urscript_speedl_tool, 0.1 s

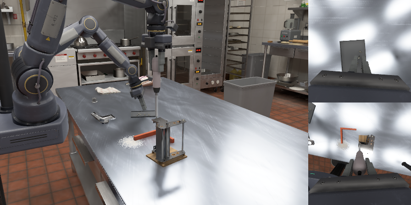R 8 174 995, 0 100 0, 71 0 -70, 35. L -58 478 1452, 32 95 -2, -6 0 -100, 12. Base. Camera 529, 0 30 96, 100 0 0

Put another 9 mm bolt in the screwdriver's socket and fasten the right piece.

speedl(in_tool([0.000, 0.001, 0.012, 0.00, 0.00, 0.00]), a=5) # right
rq_move(255) # right
speedl(in_tool([0.000, 0.000, 0.000, 0.00, 0.00, 0.00]), a=5) # left
rq_move(228) # left
set_base([0.000, 0.000, 0.00])
